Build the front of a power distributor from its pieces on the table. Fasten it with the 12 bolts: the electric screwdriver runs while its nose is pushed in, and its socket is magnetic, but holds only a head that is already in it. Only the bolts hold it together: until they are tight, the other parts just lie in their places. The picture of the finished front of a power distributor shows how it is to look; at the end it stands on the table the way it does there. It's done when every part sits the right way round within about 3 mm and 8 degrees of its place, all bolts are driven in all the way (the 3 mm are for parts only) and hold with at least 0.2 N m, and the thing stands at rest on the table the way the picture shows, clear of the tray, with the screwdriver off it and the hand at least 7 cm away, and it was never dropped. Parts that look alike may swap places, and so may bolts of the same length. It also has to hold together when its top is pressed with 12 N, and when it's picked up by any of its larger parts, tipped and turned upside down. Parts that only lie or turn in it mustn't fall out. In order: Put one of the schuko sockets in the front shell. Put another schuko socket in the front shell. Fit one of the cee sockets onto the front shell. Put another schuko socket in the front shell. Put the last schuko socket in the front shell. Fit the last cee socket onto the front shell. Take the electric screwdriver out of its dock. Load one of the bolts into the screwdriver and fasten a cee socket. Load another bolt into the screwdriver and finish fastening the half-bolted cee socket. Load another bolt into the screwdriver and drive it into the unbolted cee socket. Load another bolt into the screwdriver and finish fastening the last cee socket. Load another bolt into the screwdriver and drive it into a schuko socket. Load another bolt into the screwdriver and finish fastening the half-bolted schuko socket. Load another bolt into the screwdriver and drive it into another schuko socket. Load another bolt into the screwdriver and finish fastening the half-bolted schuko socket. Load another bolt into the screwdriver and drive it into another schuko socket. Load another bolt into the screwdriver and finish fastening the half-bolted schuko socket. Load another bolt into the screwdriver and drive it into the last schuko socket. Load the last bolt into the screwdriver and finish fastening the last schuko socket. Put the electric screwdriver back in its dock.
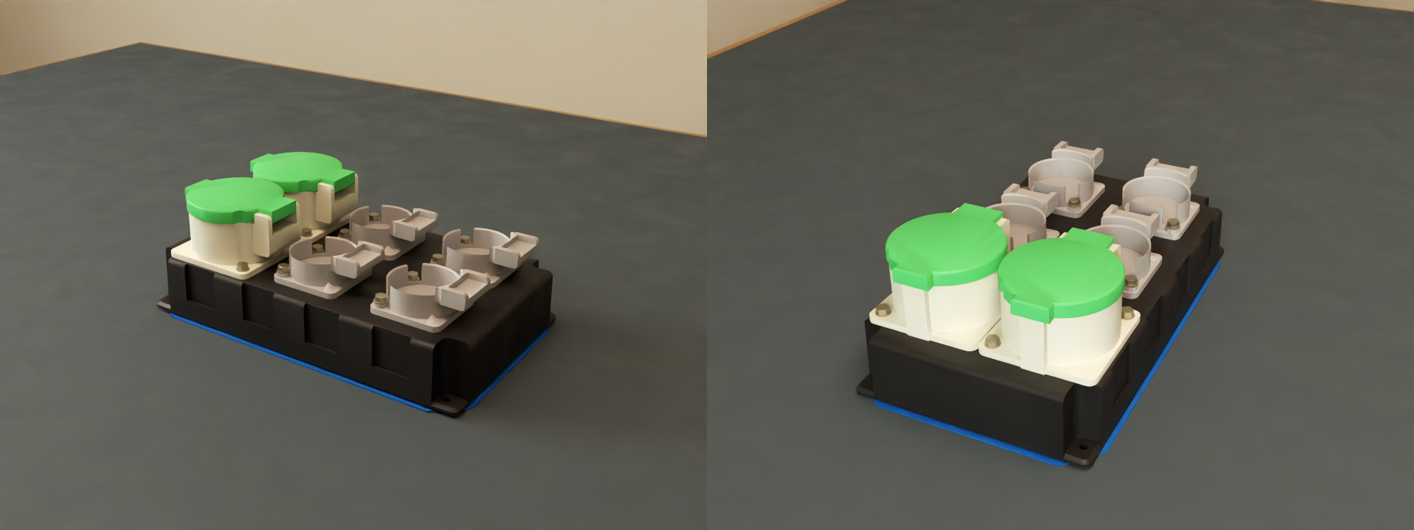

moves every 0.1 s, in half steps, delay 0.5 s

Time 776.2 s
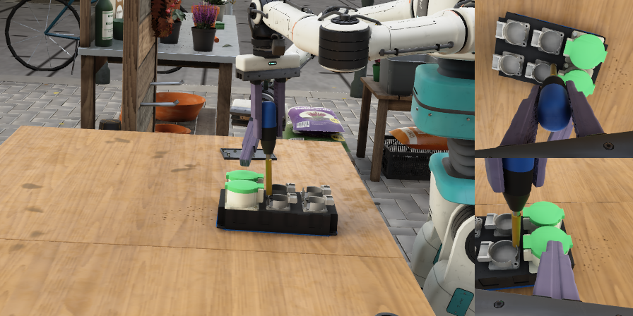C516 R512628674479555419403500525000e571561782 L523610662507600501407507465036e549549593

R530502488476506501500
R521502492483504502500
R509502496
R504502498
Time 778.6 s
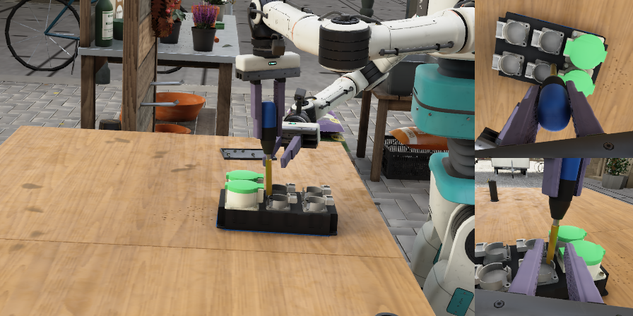C516 R528627671470520407406508532030e597592788 L523610662507600501407507465036e549549593

hold
hold
hold
hold
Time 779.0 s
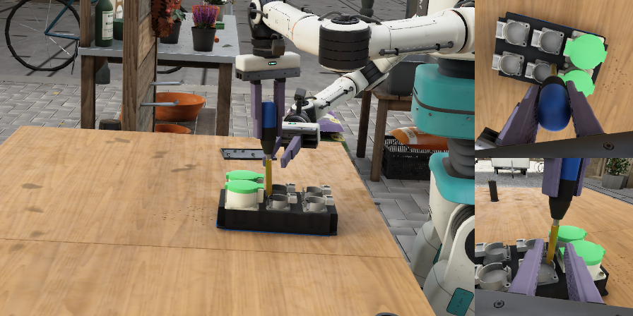C516 R528627671470520407406508532030e597592788 L523610662507600501407507465036e549549593

hold
hold
hold
hold
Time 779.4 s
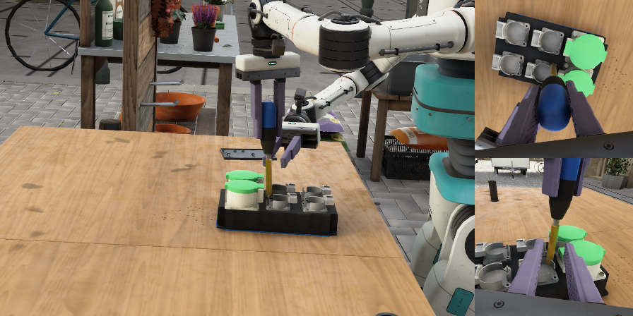C516 R528627671470520407406508532030e597592788 L523610662507600501407507465036e549549593

hold
hold
hold
hold
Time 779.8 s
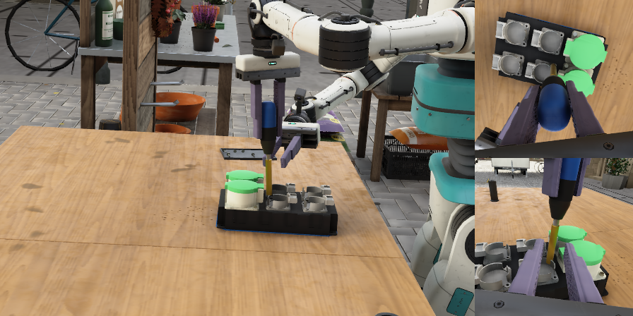C516 R528627671470520407406508532030e597592788 L523610662507600501407507465036e549549593

hold
hold
hold
hold
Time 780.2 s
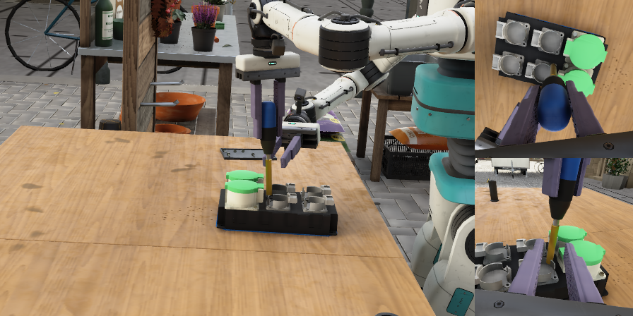C516 R528627671470520407406508532030e597592788 L523610662507600501407507465036e549549593

hold
hold
hold
hold
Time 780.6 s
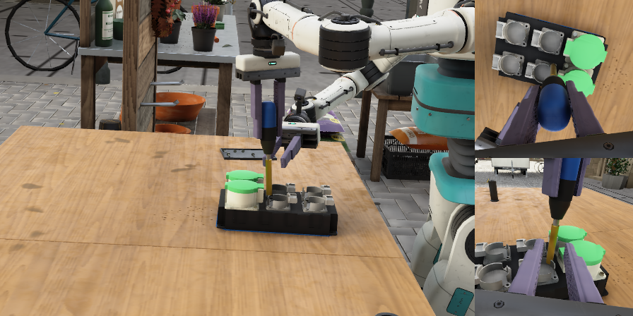C516 R528627671470520407406508532030e597592788 L523610662507600501407507465036e549549593

hold
hold
hold
hold
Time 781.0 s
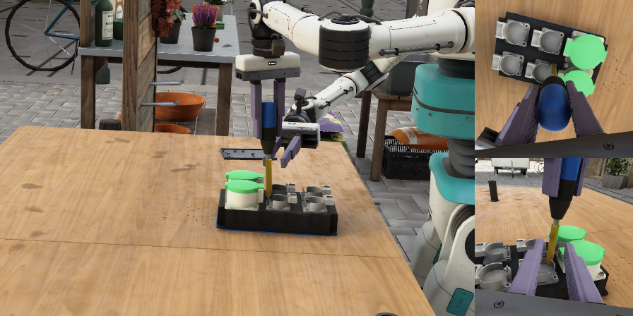C516 R528627671470520407406508532030e597592788 L522610662507600501407507465036e549549593

hold
hold
hold
hold
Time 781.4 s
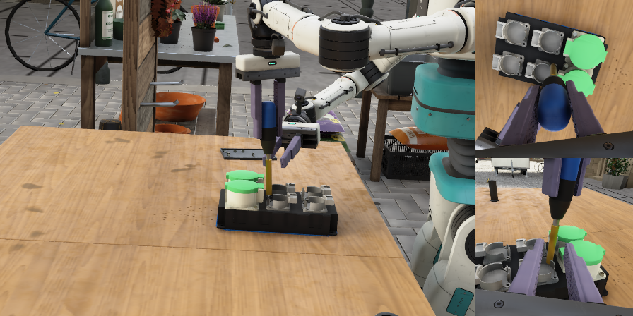C516 R528627671470520407406508532030e597592788 L523610662507600501407507465036e549549593

hold
hold
hold
hold
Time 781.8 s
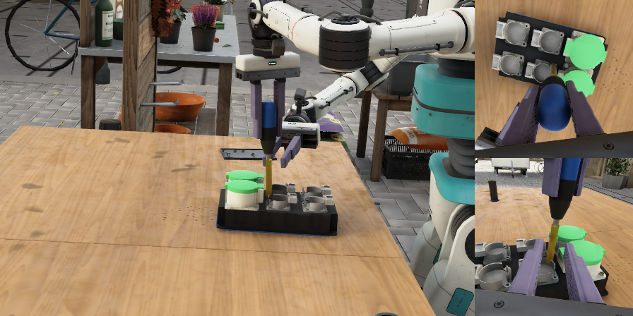C516 R528627671470520407406508532030e597592788 L523610662507600501407507465036e549549593

hold
hold
hold
hold
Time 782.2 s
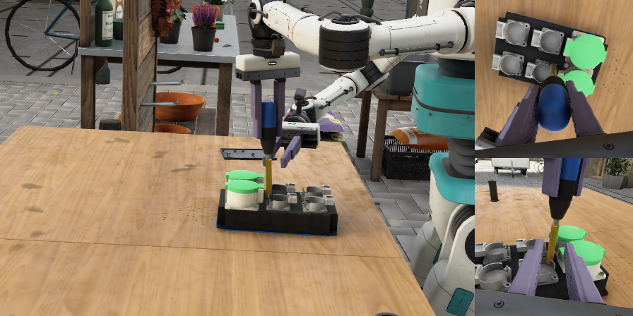C516 R528627671470520407406508532030e597592788 L523610662507600501407507465036e549549593

hold
hold
hold
hold
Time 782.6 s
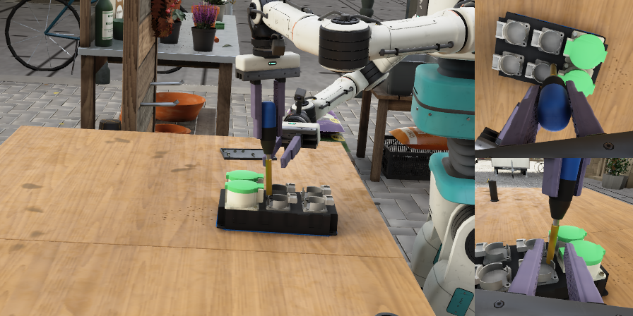C516 R528627671470520407406508532030e597592788 L523610662507600501407507465036e549549593

hold
hold
hold
hold
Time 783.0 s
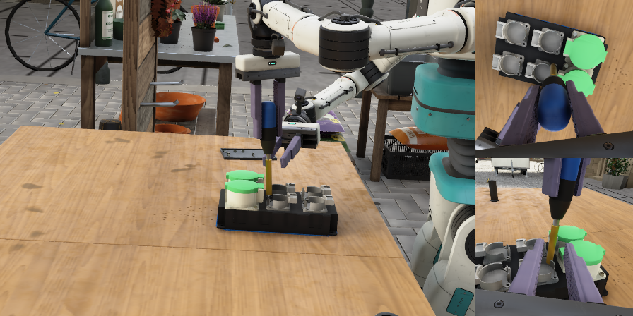C516 R528627671470520407406508532030e597592788 L522610662507600501407507465036e549549593

hold
hold
hold
hold
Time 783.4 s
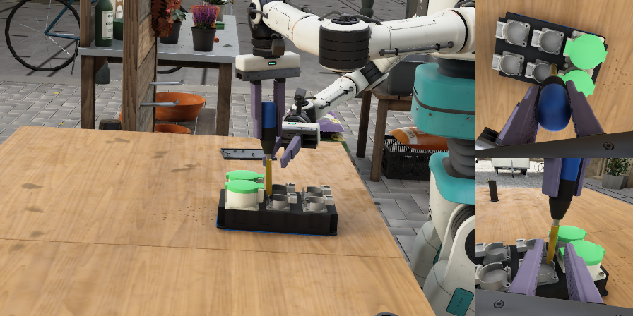C516 R528627671470520407406508532030e597592788 L522610662507600501407507465036e549549593

hold
hold
hold
hold
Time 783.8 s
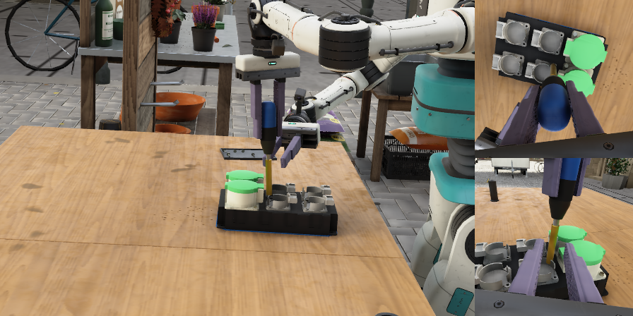C516 R528627671470520407406508532030e597592788 L522610662507600501407507465036e549549593

hold
hold
hold
hold
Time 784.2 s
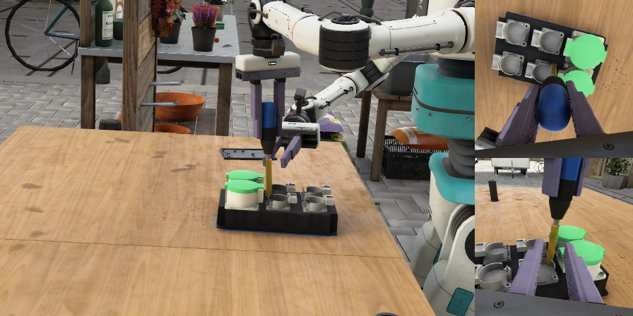C516 R528627671470520407406508532030e597592788 L522610662507600501407507464036e549549593

hold
hold
hold
hold
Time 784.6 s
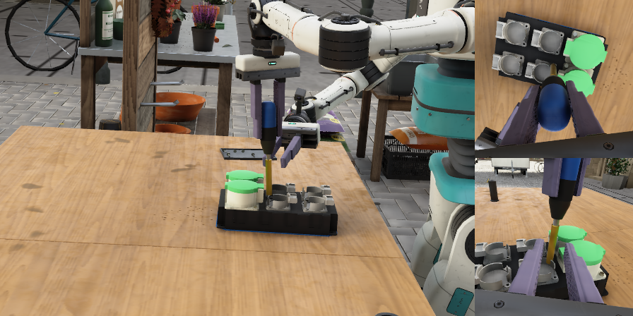C516 R528627671470520407406508532030e597592788 L522610662507600501407507465036e549549593

hold
hold
hold
hold
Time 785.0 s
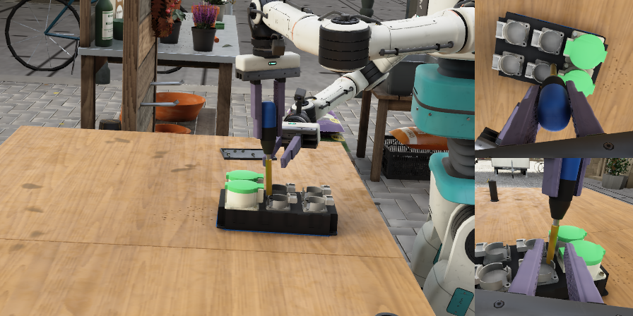C516 R528627671470520407406508532030e597592788 L522610662507600501407507465036e549549593

hold
hold
hold
hold
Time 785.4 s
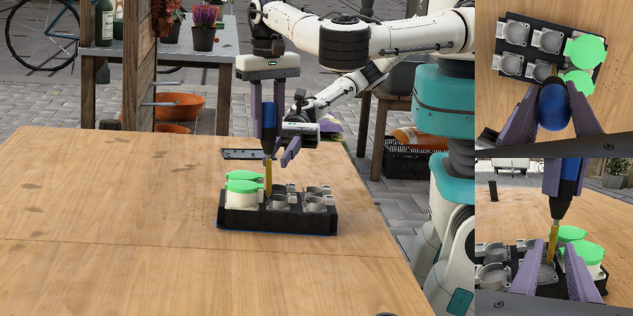C516 R528627671470520407406508532030e597592788 L523610662507600501407507465036e549549593

hold
hold
hold
hold
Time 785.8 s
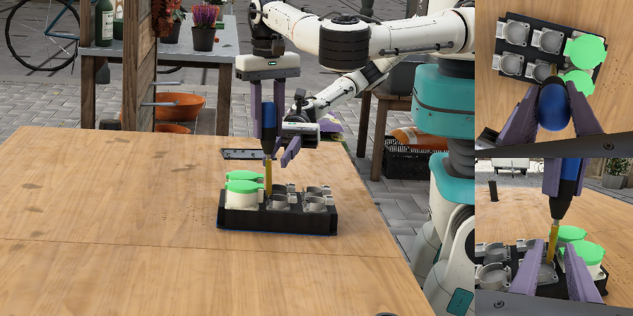C516 R528627671470520407406508532030e597592788 L522610662507600501407507465036e549549593

hold
hold
hold
hold
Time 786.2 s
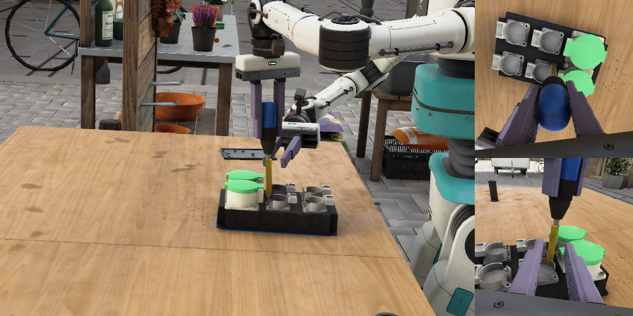C516 R528627671470520407406508532030e597592788 L522610662507600501407507465036e549549593

hold
hold
hold
hold
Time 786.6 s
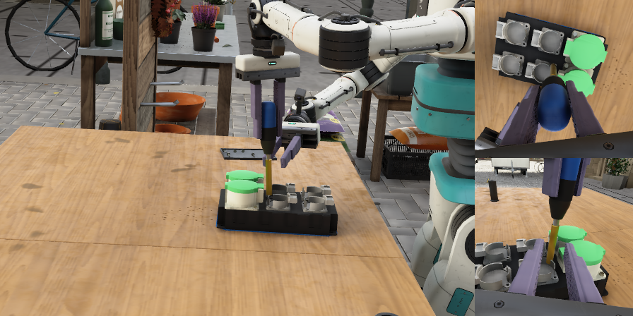C516 R528627671470520407406508532030e597592788 L522610662507600501407507465036e549549593

hold
hold
hold
hold
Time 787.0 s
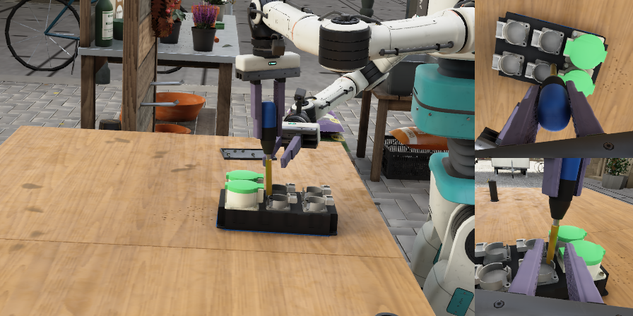C516 R528627671470520407406508532030e597592788 L523610662507600501407507465036e549549593

hold
hold
hold
hold
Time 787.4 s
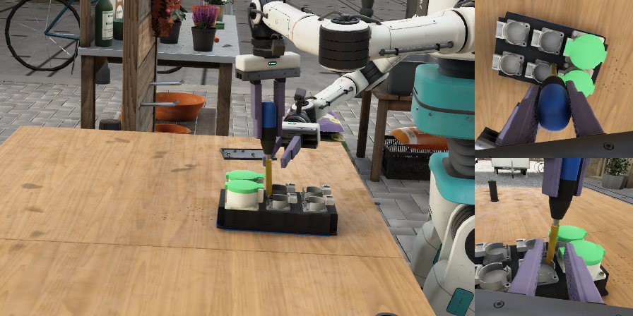C516 R528627671470520407406508532030e597592788 L522610662507600501407507465036e549549593

hold
hold
hold
hold
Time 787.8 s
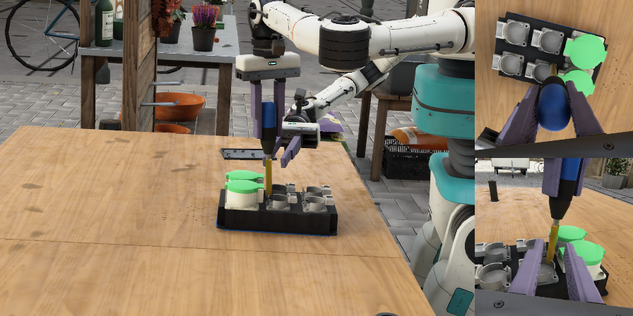C516 R528627671470520407406508532030e597592788 L523610662507600501407507465036e549549593

hold
hold
hold
R500500500500500500470
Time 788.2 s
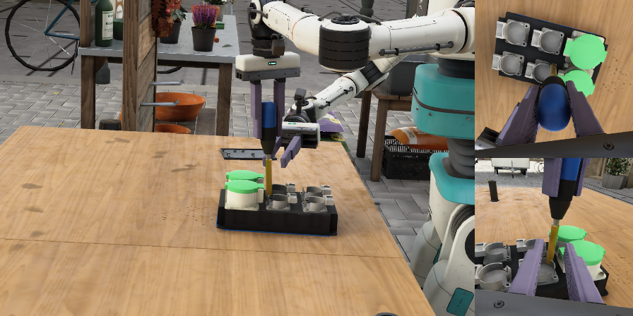C516 R528627671470520407406508532030e597592788 L522610662507600501407507465036e549549593

R504500500502502499500
R511498504505504497500
R520498504513506494500
R530496498518510491500
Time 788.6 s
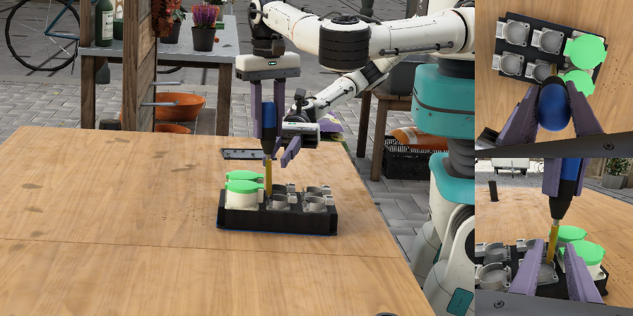C516 R528627671470520407406508532030e597592788 L523610662507600501407507465036e549549593

R533494495522514489500
R533498495523516488500e406376495
R532502493525516488500 Le499496498
R535508489529518486500
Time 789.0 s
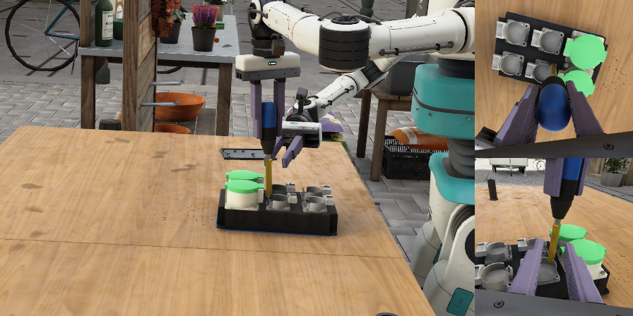C516 R529626671469522408406508534030e596590789 L522610662507600501407507465036e549549593

R535506485531518487500
R536510482531520487500
R533514481530520488500
R529516481528518488500
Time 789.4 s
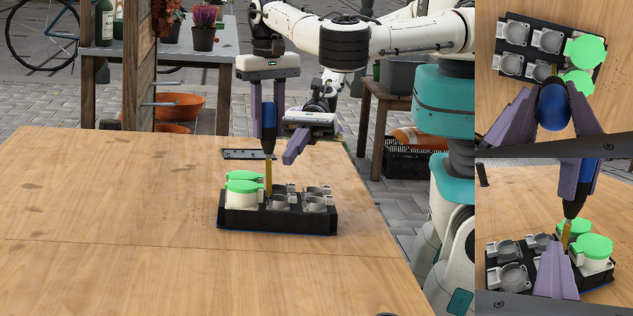C516 R536625670462537415411509544000e582569792 L522610662507600501407507465036e549549593

R524518481524516490500
R519524484517512494500
R511528490512508496500
R505524497
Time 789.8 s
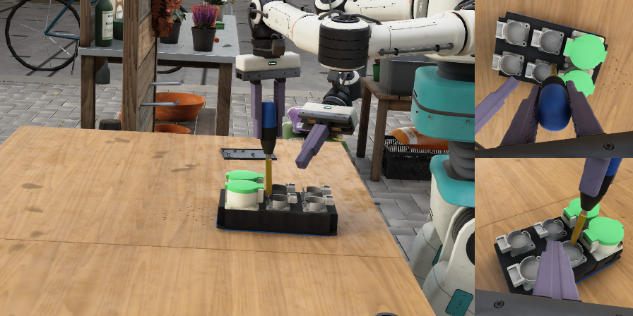C516 R543627667456558431419507558000e565549777 L523610662507600501407507465036e549548593

R502516499
R500508500
hold
hold
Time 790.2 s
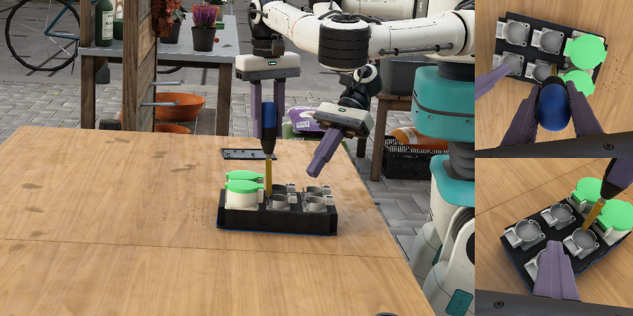C516 R549631663453571448427501568000e559543758 L522610662507600501407507465036e549548592

hold
hold
hold
hold
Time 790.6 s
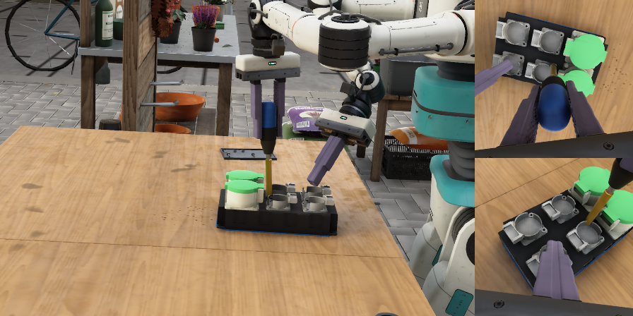C516 R549635663452573451428500569000e558546755 L522610662507600501407507465036e549548592

hold
hold
hold
hold
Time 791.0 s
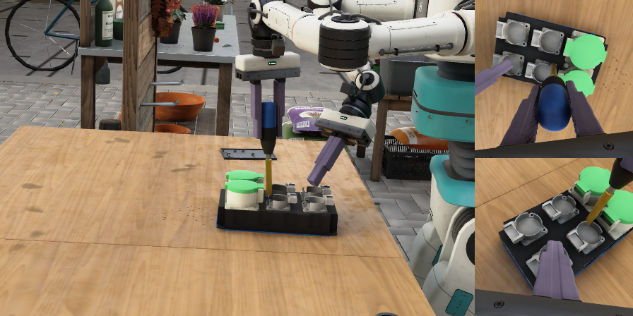C516 R549635663453573451428500569000e558546755 L522610662507600501407507464036e549548592

hold
hold
hold
hold
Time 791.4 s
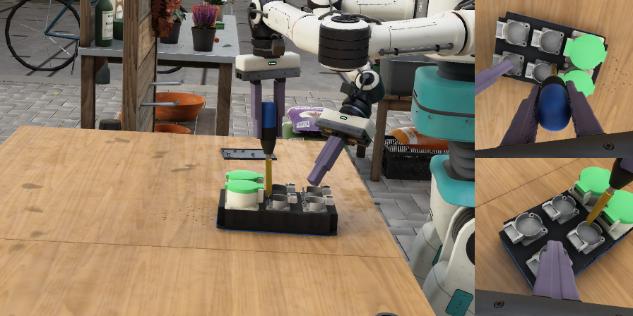C516 R549635663453573451428500569000e558546755 L523610662507600501407507465036e549548592

hold
hold
hold
hold
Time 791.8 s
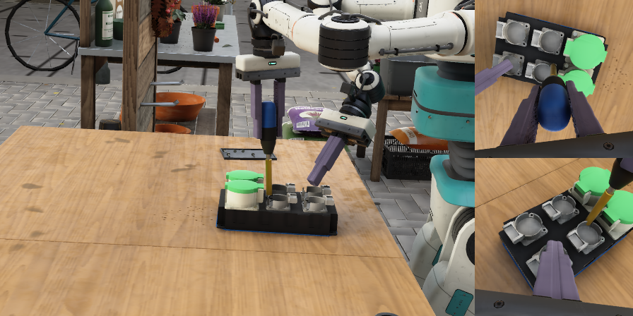C516 R549635663453573451428500569000e558546755 L523610662507600501407507465036e549548592

hold
hold
hold
hold
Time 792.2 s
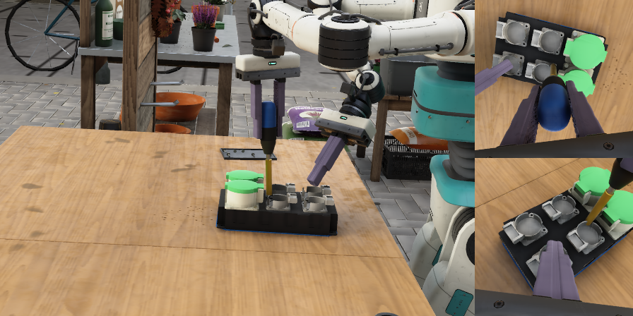C516 R549635663453573451428500569000e558546755 L522610662507600501407507465036e549548592

hold
hold
hold
hold
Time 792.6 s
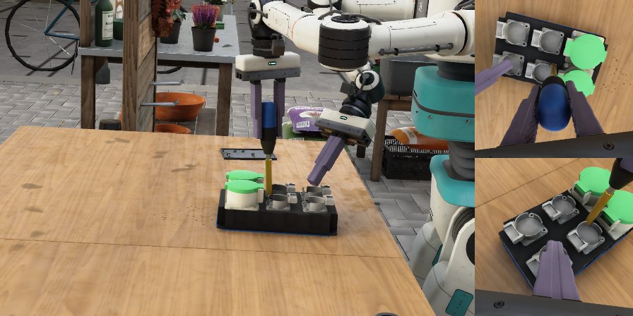C516 R549635663453573451428500569000e558546755 L522610662507600501407507465036e549548592

hold
hold
hold
hold
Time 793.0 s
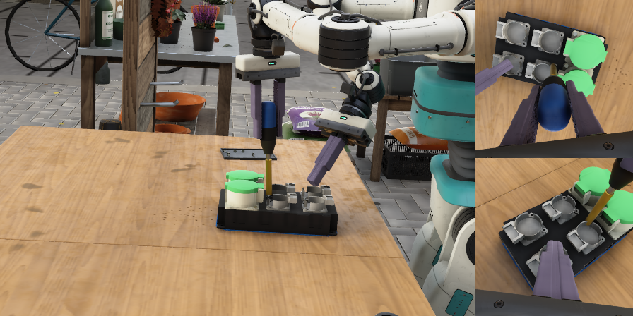C516 R549635663453573451428500569000e558546755 L522610662507600501407507465036e549548592

hold
R500504500
R500510500
R501516502
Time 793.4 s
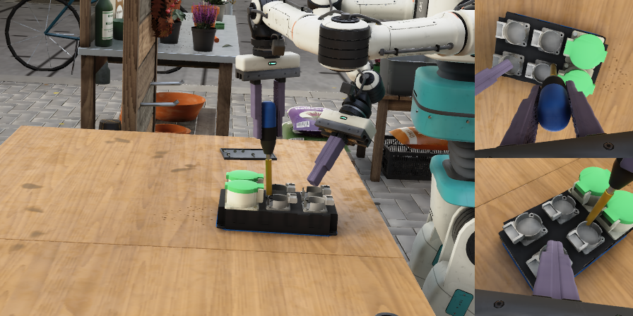C516 R549635663453573451428500569000e558546755 L522610662507600501407507465036e549548592

R499518503
R499518503
R499514503
R500510500499500498500
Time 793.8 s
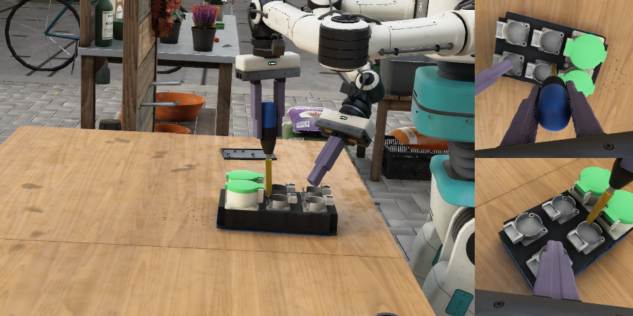C516 R549635663453573451428500569000e558546755 L522610662507600501407507465036e549548592

hold
hold
hold
hold
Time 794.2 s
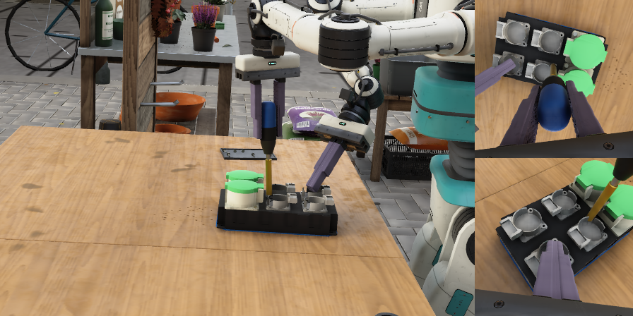C516 R549639663453573451428500569000e559549755 L522610662507600501407507465036e549548592

hold
hold
R501506502
R501512502
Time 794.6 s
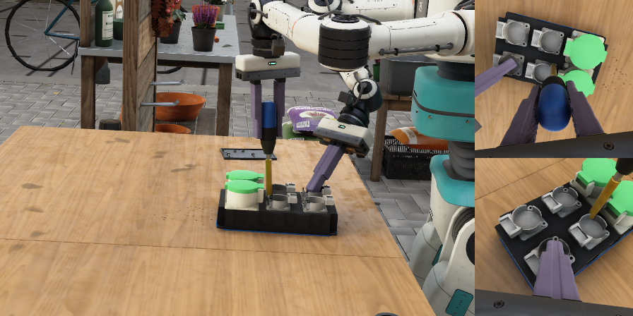C516 R549640663453573450428501569000e559550756 L522610662507600501407507465036e549548592

R500514500
R500518500
R500524500
R500528500
